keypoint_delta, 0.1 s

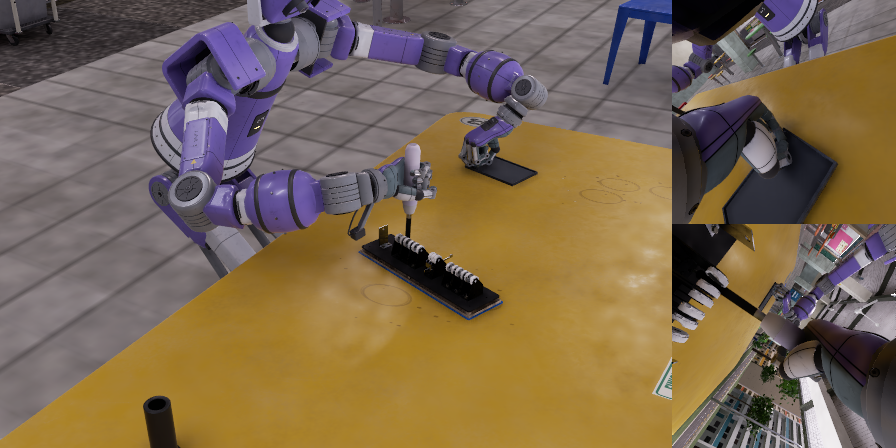R 183 738 1504, 100 8 -5, 5 4 100, 0, tips 35 65 102, 20 40 65, 6 39 65, -10 37 58. L 318 906 1932, -6 100 -2, 97 6 23, 0, tips 18 -41 106, 19 -54 107, 6 -45 63, -10 -43 56. Base. Camera 905, -2 48 88, 100 3 0

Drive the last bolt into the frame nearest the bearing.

R500505500501497499501497499t500501500i501506492m499508494r499507495 L500502500502501501502501500t500496498i501503498m500500500r500500500 B500500500
